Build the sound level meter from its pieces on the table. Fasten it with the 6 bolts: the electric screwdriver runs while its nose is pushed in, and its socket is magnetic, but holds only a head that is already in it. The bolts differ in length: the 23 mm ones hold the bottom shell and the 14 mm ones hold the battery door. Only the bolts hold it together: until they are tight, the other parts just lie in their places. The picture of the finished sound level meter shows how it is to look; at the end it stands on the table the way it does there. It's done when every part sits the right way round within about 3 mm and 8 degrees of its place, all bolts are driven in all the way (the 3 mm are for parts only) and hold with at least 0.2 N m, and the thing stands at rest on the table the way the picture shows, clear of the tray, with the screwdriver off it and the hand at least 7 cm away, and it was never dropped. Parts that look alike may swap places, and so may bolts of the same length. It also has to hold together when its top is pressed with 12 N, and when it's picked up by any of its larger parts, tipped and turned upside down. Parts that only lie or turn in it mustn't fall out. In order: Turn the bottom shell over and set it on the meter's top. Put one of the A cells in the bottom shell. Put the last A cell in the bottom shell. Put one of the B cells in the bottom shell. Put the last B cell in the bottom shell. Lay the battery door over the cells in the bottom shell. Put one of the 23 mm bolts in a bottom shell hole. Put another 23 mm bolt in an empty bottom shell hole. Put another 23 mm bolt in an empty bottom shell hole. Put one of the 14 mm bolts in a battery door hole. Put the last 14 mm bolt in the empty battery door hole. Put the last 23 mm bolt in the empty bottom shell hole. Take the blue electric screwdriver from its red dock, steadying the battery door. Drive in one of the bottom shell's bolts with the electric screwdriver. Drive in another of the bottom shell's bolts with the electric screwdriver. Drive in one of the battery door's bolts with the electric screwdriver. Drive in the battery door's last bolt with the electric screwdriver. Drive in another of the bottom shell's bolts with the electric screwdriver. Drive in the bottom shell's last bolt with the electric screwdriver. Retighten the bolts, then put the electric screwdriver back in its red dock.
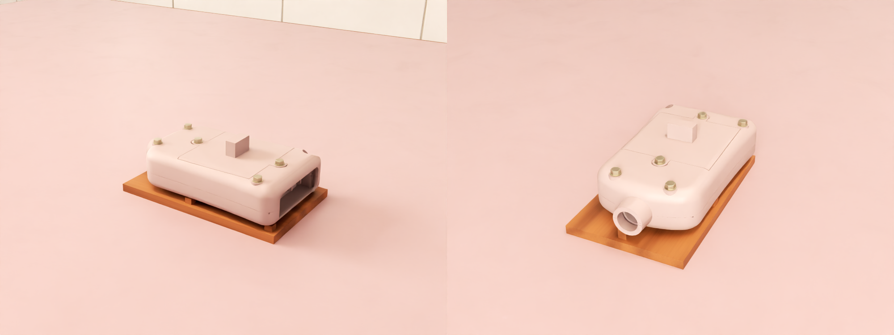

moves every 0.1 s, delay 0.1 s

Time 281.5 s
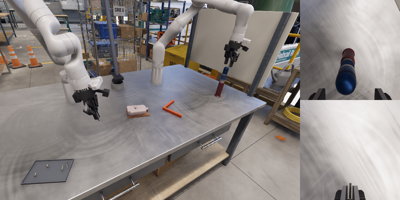C531 R445610392521598502501502400006e379477415 L642575505499600502503502400062e584482557

R521500535500505512500
R522502536500505512500
R523503537501506512500
R524505540502507514500
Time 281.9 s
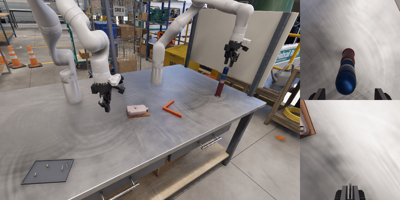C531 R456610409502600502490502400006e404476421 L642575505499600502503502400062e584482557

R525506542502508515500
R525507544502507515500
R524509543502507514500
R525511541503507513500
